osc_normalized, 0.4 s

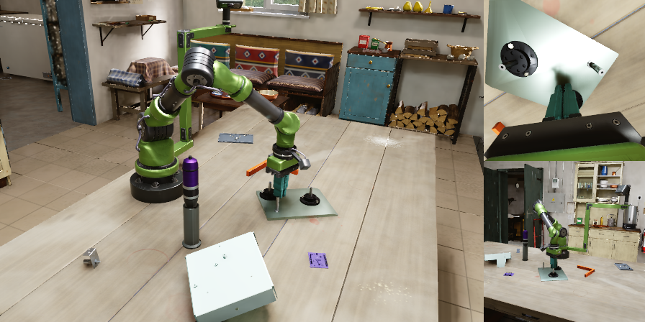R 366 105 796, -2 1 -100, -35 -94 0, 6. Camera 668 -895 1361, -36 84 -41, 91 41 4

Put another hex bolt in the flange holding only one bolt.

[0.004, 0.002, -0.030, 0.000, 0.000, 0.000, 1.00]
